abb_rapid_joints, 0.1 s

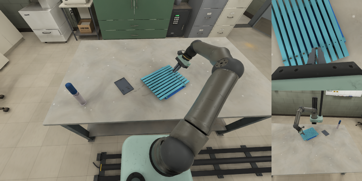R joints 44 64 43 62 -16 80 -118, 625 -178 59, -13 43 -89, 95 30 1, 6. Torso joints 430. Base. Camera 5 148 671, 57 -1 -82, -2 -100 0
MoveAbsJ [44.1,63.6,43.1,62.1,-16.0,79.6,-118.3], vmax, fine, tool0;
g_MoveTo 6.0;
Set_torso [430.2];
Set_base [0.0,0.0,0.0];

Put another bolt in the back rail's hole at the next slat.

MoveAbsJ [43.8,65.1,42.7,61.1,-16.2,79.7,-119.0], vmax, fine, tool0;
g_MoveTo 0.0;
